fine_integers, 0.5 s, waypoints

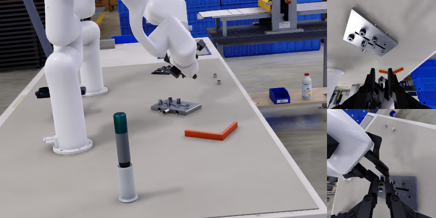R 443 -47 154, 0 86 -50, 70 -36 -61, 15. L 443 3 147, 0 -50 -87, 100 0 0, 28. Camera 347 -1870 588, 1 95 -30, 100 -3 -7
44296,-4660,15384,-19747,-8083,-4680,1511,44262,300,14671,19320,19233,-5141,2777

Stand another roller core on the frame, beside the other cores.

42990,-4917,12666,-24203,-9894,-2890,0,48376,9375,12142,20959,18877,-3841,2777
